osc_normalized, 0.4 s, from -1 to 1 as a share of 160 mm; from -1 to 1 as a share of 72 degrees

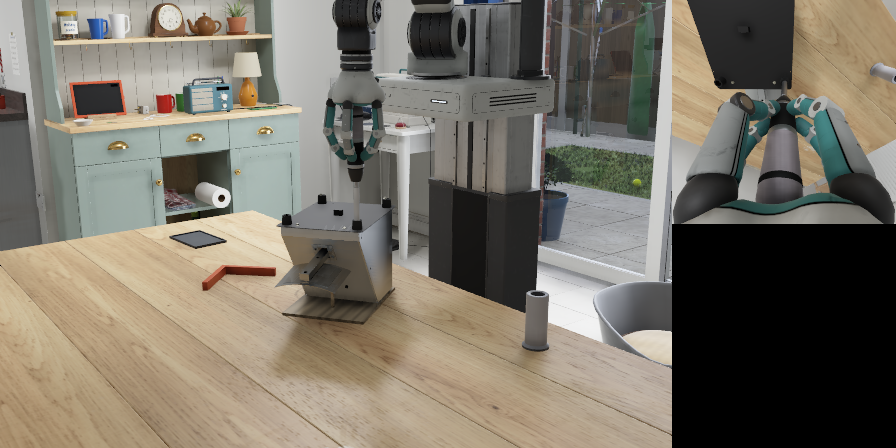R 493 278 336, 2 -1 -100, 31 95 0, 25, tips 0 -21 146, 19 -7 147, 12 16 146, -12 16 146, -20 -7 147. Base. Camera 1339 1481 571, -54 -81 -24, -83 56 -2

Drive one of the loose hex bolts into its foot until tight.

[-0.001, -0.004, -0.013, 0.000, 0.000, 0.000, 0.88, 0.000, 0.000, 0.000, 0.000, 0.000, 0.000, 0.000, 0.000, 0.000, 0.000, 0.000, 0.000, 0.000, 0.000, 0.000, 0.000, 0.000, 0.000]
